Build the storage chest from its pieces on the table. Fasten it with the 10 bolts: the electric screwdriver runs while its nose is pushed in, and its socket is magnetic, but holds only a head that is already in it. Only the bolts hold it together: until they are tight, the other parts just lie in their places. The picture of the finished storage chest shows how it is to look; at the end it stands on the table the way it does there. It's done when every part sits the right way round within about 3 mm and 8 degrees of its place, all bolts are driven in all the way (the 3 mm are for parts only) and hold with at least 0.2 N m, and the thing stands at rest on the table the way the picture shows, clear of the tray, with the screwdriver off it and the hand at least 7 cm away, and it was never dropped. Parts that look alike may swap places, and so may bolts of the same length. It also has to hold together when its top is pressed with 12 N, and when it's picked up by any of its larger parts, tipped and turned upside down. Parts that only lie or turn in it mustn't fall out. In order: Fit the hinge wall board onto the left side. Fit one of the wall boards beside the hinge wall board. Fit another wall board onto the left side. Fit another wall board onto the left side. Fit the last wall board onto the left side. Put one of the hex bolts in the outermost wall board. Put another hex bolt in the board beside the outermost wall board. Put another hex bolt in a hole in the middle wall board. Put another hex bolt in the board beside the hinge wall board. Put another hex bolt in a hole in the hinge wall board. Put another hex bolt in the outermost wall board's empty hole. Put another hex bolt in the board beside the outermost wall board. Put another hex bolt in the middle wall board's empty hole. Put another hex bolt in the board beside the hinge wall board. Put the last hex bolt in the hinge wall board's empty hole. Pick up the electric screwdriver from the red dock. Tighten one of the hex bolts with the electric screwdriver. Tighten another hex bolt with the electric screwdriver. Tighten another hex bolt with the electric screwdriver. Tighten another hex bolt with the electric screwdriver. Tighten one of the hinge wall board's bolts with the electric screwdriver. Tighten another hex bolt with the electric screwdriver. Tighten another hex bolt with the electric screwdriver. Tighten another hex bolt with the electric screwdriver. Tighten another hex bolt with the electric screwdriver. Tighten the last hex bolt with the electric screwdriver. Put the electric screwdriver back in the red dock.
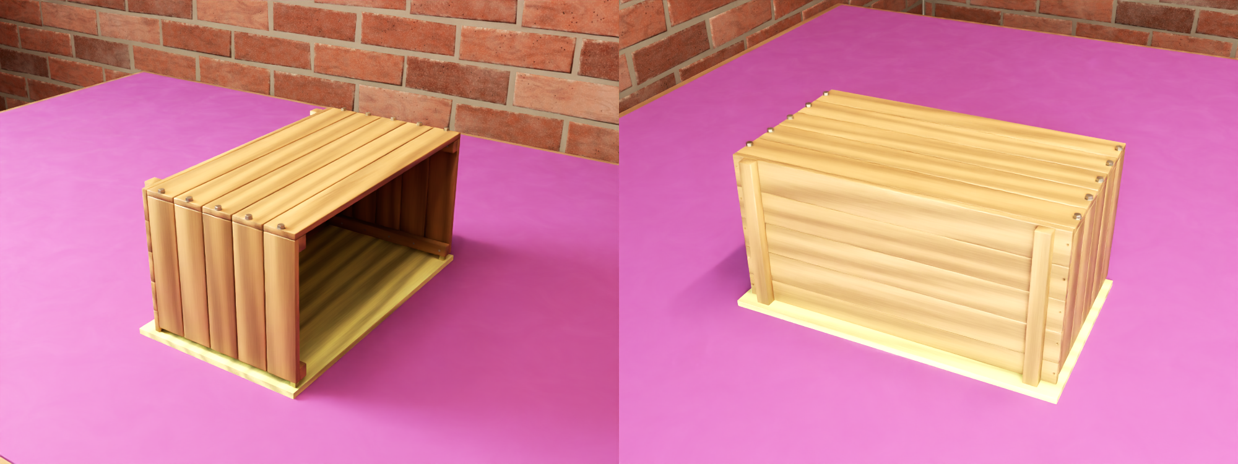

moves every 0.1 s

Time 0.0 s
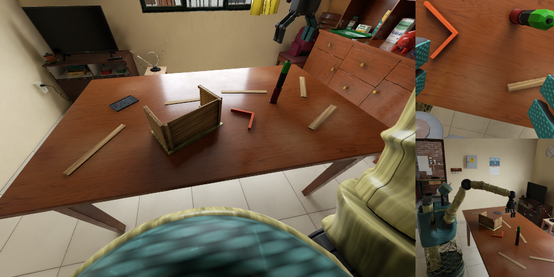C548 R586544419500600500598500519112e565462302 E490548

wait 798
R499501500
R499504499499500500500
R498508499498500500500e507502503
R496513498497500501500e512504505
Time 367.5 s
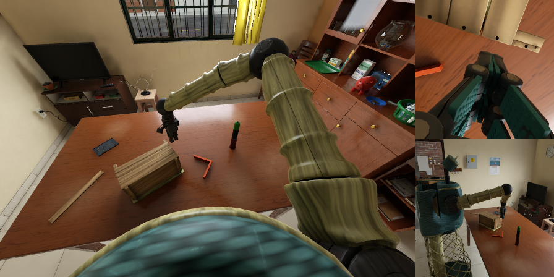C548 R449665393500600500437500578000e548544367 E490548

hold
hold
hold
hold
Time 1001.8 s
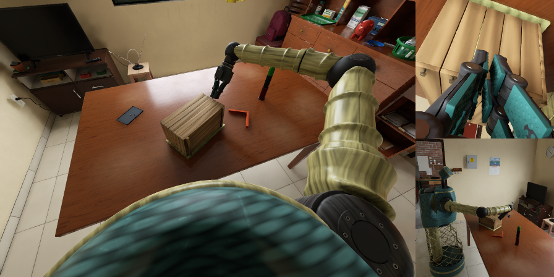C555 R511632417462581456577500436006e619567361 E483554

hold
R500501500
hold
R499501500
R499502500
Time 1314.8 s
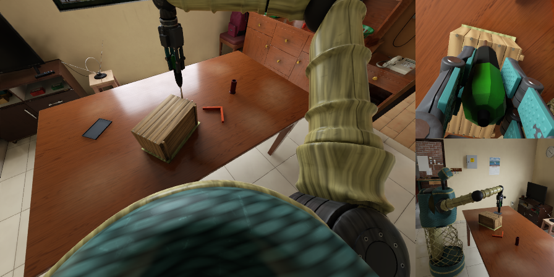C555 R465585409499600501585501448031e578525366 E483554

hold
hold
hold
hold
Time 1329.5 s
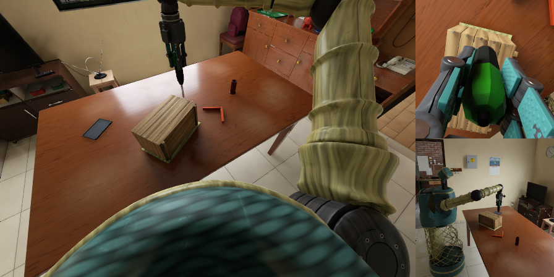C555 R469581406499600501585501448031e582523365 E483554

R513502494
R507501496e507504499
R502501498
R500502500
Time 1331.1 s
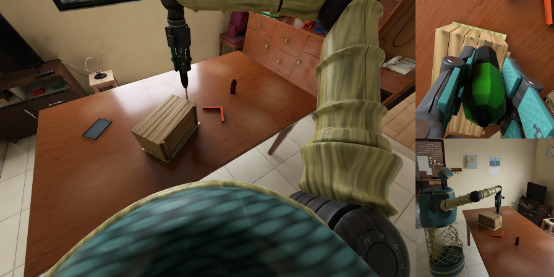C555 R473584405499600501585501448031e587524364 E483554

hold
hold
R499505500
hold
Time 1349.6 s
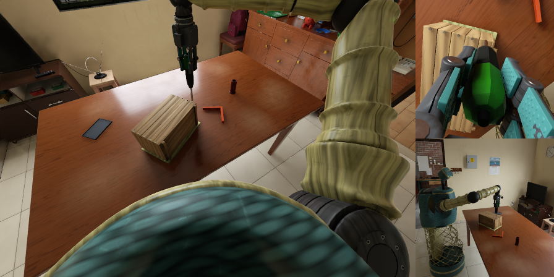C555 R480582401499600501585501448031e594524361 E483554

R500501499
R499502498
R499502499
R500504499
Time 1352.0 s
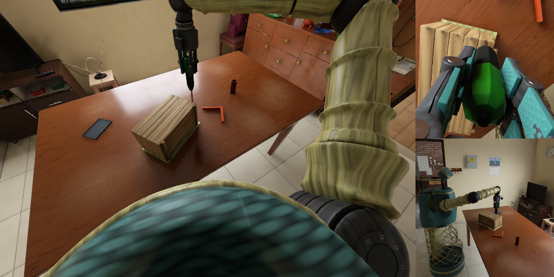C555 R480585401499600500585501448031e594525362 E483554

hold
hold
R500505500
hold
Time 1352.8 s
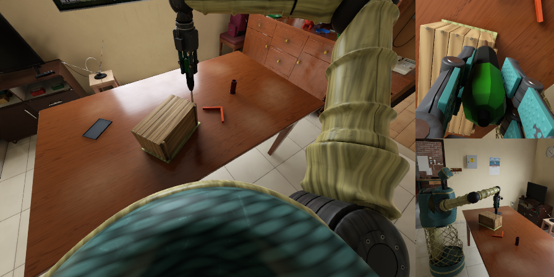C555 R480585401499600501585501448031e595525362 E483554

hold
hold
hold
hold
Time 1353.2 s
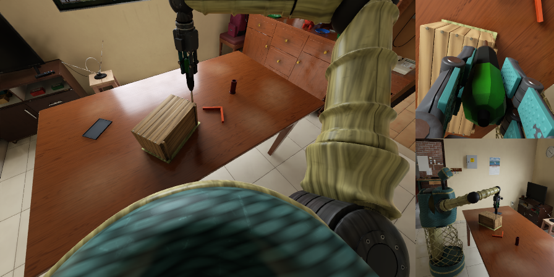C555 R480585401499600501585501448031e595525362 E483554

hold
hold
R499505499
hold
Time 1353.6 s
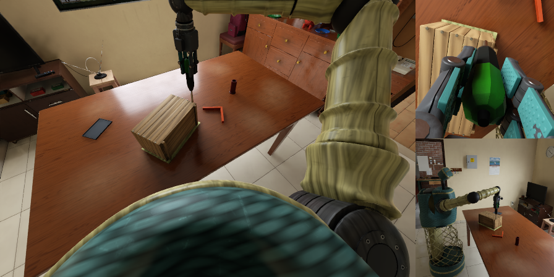C555 R480585401499600501585501448031e595525362 E483554

hold
R500505500
hold
hold
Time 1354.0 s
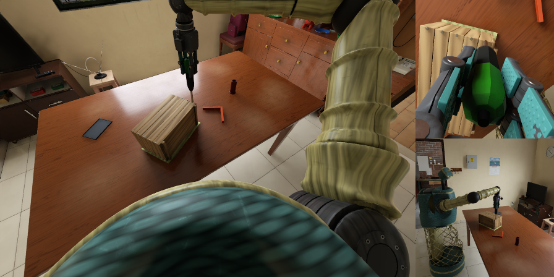C555 R480585401499600501585502448031e595525362 E483554

hold
hold
hold
R500505500
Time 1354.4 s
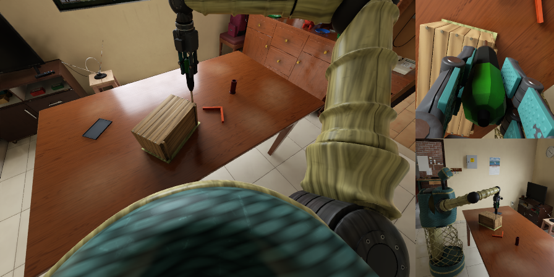C555 R480585401499600501586502448031e595525362 E483554

hold
hold
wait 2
R499505501
hold
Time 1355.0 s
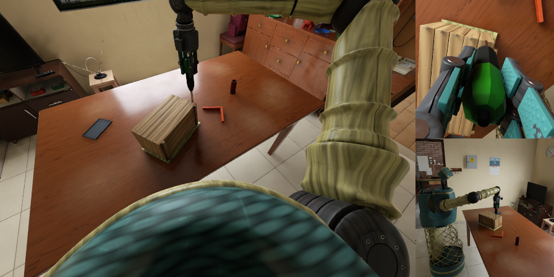C555 R480585401499600501585501448031e595525362 E483554

hold
hold
hold
hold
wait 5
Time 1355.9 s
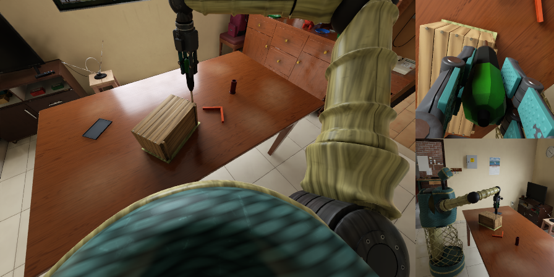C555 R480585401499600501585501448031e594525362 E483554

R499501500
R499489500e499499500
R499481500
R499485500
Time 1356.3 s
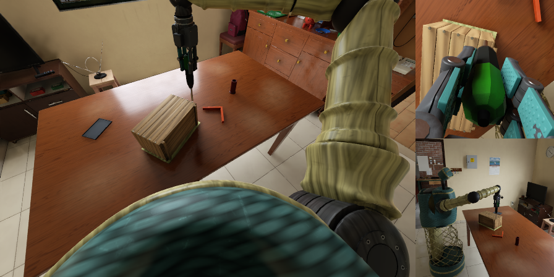C555 R480581401499600500585501448031e594524361 E484554

R499492499
R499498499
hold
hold
hold
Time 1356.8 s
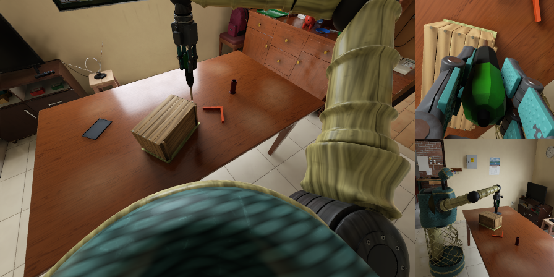C555 R480580401499600500585501448031e594523361 E483554

hold
hold
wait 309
R498497501
R496494502
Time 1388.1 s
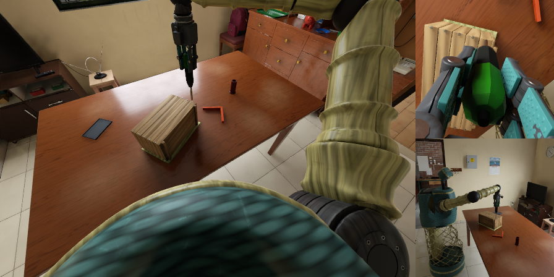C555 R480580401499600500585501448031e594523361 E484554

R490491506
R483489510
R473489516e470497508
R465490521
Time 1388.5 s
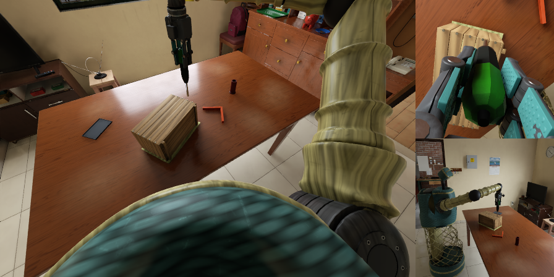C555 R473576406499600500585501448031e586522363 E483554

R462495524e456501511
R463499524
R468504522
R472508518
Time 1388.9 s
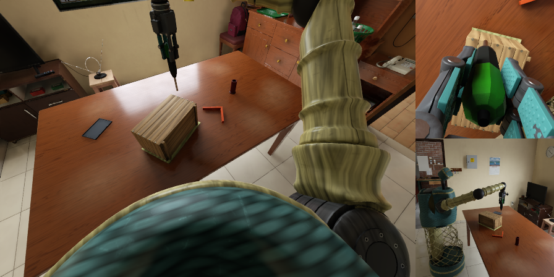C555 R457576416499600500585500448031e568522367 E483554

R479509512e476509506
R487507507500499500500
R493505503
R497503501
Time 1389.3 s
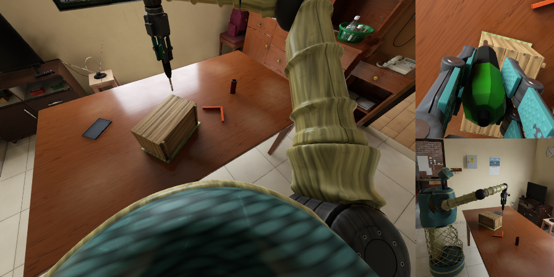C555 R451580420500600499586500449031e560525369 E484554

hold
hold
R500498500
hold
hold
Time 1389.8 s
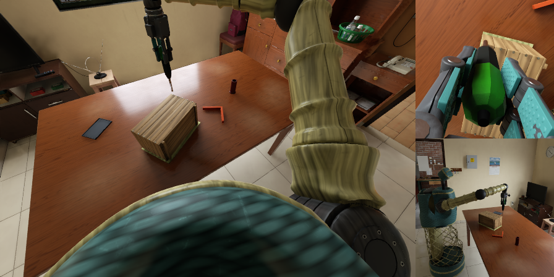C555 R450581420499600500586500449031e560525369 E483554

hold
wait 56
R501499496
R502500492
R502502491
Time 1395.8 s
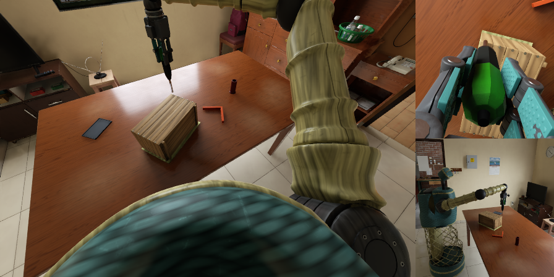C555 R451581418499600500586500449031e561525369 E484554

R502503493
R501503496
R500502498
R499502498
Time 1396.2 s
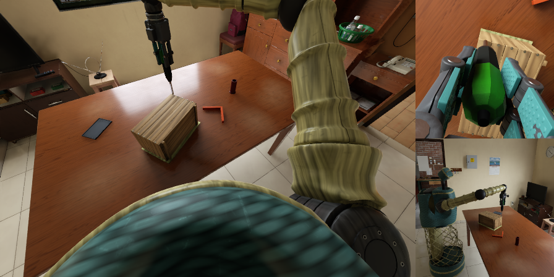C555 R451583416499600500586500449031e562525369 E483554

R499502498
R500503499
R500506500
R499508500e500507503
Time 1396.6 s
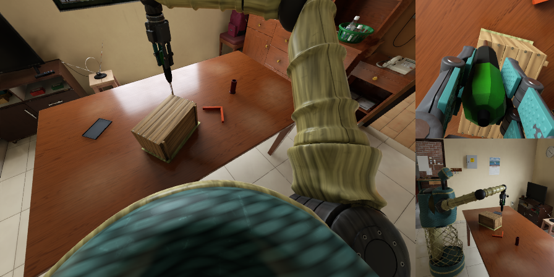C555 R451584416499600500586501449031e562525369 E484554

R499507500
R500507501
hold
hold
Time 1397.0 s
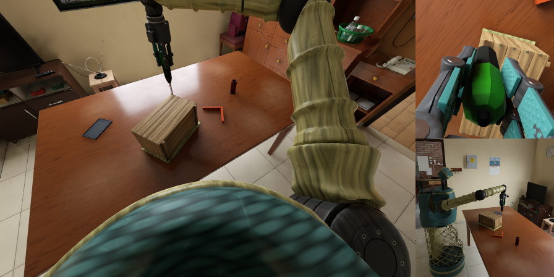C555 R451585417498600501586502448031e563527370 E484554

R501508501
hold
hold
R500508502
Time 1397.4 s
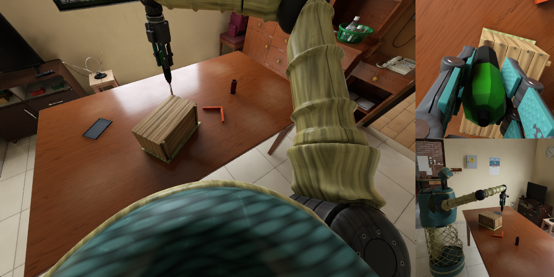C555 R451585417498600501586502448031e562527370 E484554

hold
hold
hold
hold
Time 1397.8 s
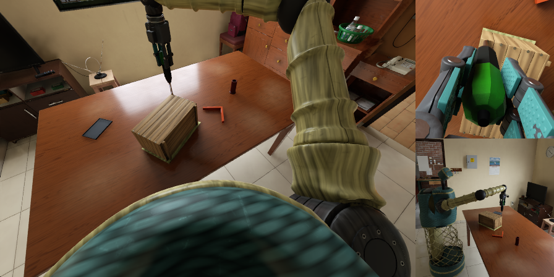C555 R451585417498600501586502448031e563527370 E484554

hold
hold
R497508500
hold
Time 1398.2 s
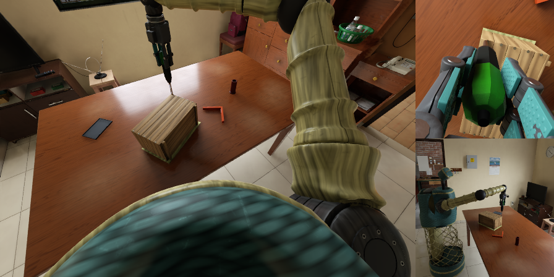C555 R451585417498600501586502448031e562527370 E484554

hold
hold
R497509500
hold
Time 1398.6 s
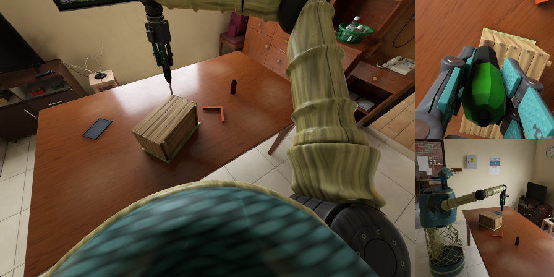C555 R451585417498600501586502448031e562527370 E484554

hold
hold
hold
hold
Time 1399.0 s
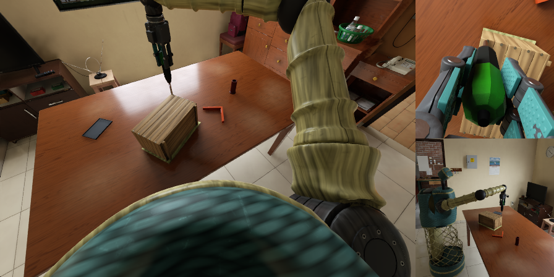C555 R451585417498600501586502448031e562527370 E484554

R502509501
hold
hold
hold
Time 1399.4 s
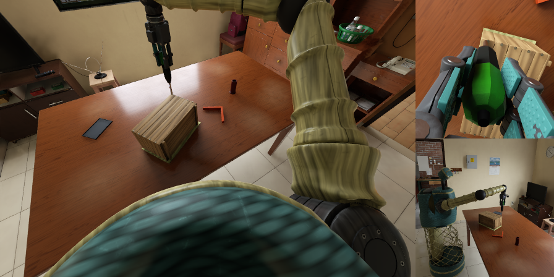C555 R451585417498600501586502448031e562527370 E484554

hold
hold
hold
hold
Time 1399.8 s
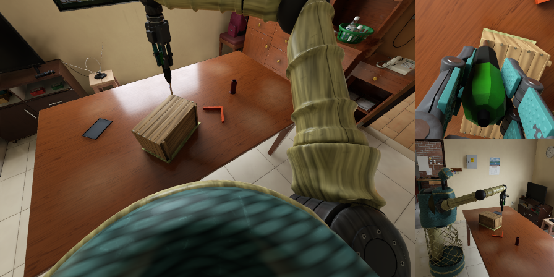C555 R451585417498600501586502448031e562527370 E484554

R503504500
R501492499
R500484501
R502487501
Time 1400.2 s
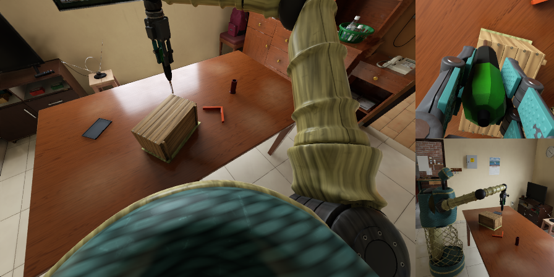C555 R452581417499600499586500448031e562524368 E484554

R501493499e501500501
hold
hold
hold
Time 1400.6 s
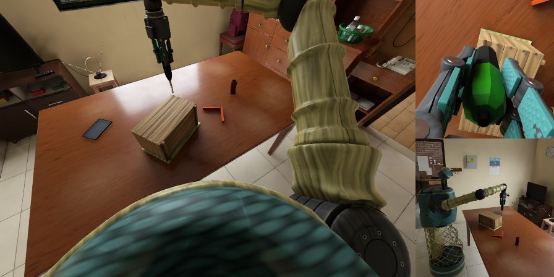C555 R451581417499600500586500448031e562525368 E484554

hold
hold
hold
hold
R500498499
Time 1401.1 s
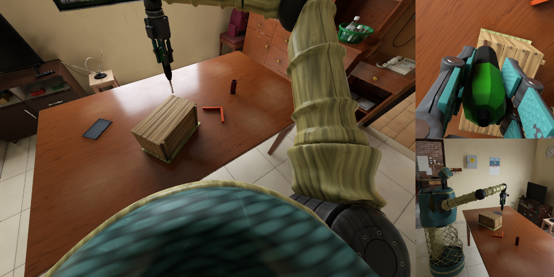C555 R451581417499600500586500449031e562525369 E483554

hold
hold
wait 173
R502497500
R504495502
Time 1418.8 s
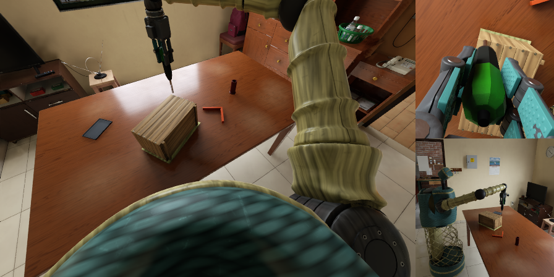C555 R452581417499600500586500449031e562525369 E484554

R510492506
R516491511
R527492517e517502498
R536493521
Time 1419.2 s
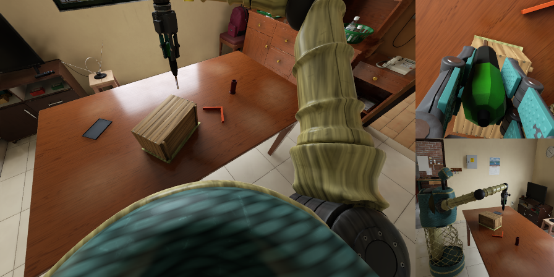C555 R461577423499600500586500449031e567524368 E484554

R543495525e527505498
R545495526
R545498527e525506498
R545498527
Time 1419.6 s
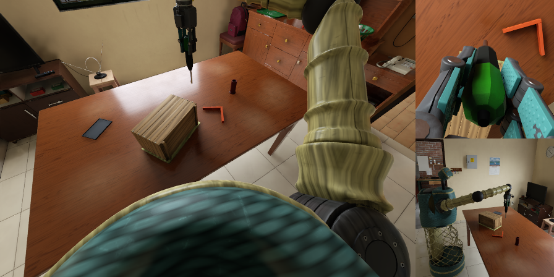C555 R480577435499600499586501449031e578526367 E483554

R546499528e522507497
R545499527
R543499526e518507498
R542497526
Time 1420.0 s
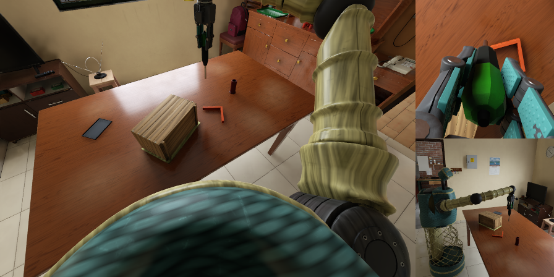C555 R499577447499600499586501449031e587529366 E484554

R542499526e513506498
R545501527
R546505528e512509500
R545507530
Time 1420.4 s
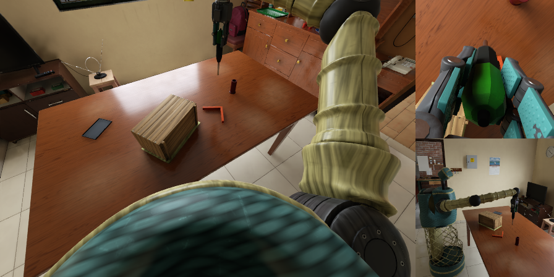C555 R519579459499600499586501449031e593533365 E483554

R543510531
R541512530e501513504
R538511527
R537512523
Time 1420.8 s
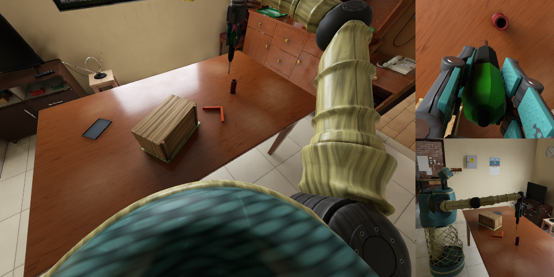C555 R535584471499600499586501449031e594537366 E484554

R531513519
R523515515e501512503
R514513510
R508512506
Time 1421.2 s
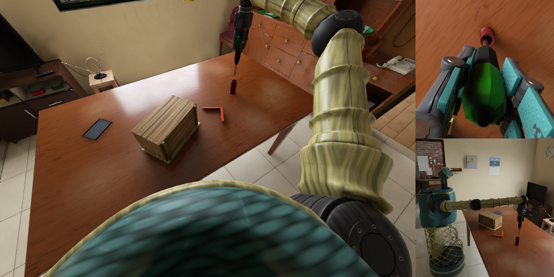C555 R546591478499600500586501449031e594543368 E484554

R504507502
R501503499
hold
R499499499
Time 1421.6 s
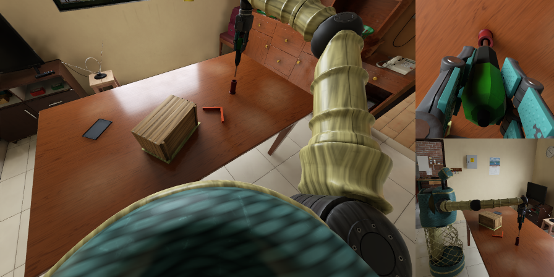C555 R547594479499600500586501449031e594544368 E483554

hold
hold
hold
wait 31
R499500497
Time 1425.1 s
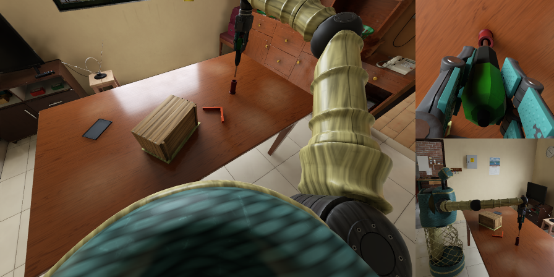C555 R547594479499600500586501449031e594544368 E483554

R499503495
R499511494
R499519494501500501500
R499527495e511514499
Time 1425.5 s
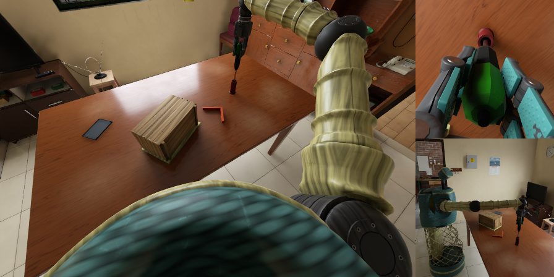C555 R547601477499600501586501449031e598545367 E484554

R500530498
R500531499
R498529499
R498523499
